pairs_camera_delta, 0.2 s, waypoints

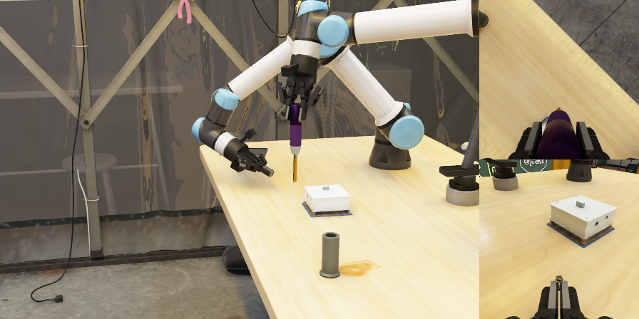R 85 35 2061, 77 49 -41, -55 19 -81, 1. L 152 -128 1742, -16 99 3, -82 -15 55, 32. Camera 656, -1 -96 -27

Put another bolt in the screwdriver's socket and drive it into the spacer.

R: position x=+6 y=+14 z=-44 rotation rx=-2.9 ry=+3.0 rz=-6.8 grip=-1 | L: position x=-7 y=-11 z=+47 rotation rx=+0.3 ry=+0.1 rz=+0.0 grip=-10
